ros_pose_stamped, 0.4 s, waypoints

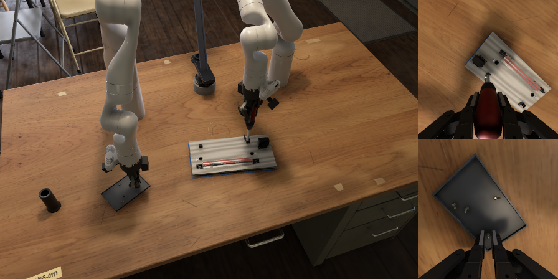R 419 -384 38, 0 0 -100, -98 22 0, 11. L 367 57 183, 2 1 -100, 50 -87 0, 32. Camera 1155 -357 1109, -60 20 -77, 31 95 0
right_pose: {position: {x: 0.4192, y: -0.3841, z: 0.0377}, orientation: {x: -0.625, y: 0.781, z: 0.000, w: 0.001}}
right_gripper: {position: 0.0110}
left_pose: {position: {x: 0.3671, y: 0.0566, z: 0.1826}, orientation: {x: -0.966, y: -0.260, z: -0.011, w: 0.005}}
left_gripper: {position: 0.0320}

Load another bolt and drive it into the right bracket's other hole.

right_pose: {position: {x: 0.4193, y: -0.3839, z: 0.0305}, orientation: {x: -0.624, y: 0.782, z: 0.000, w: 0.002}}
left_pose: {position: {x: 0.3683, y: 0.0581, z: 0.1790}, orientation: {x: -0.965, y: -0.260, z: -0.011, w: 0.004}}
left_gripper: {position: 0.0000}
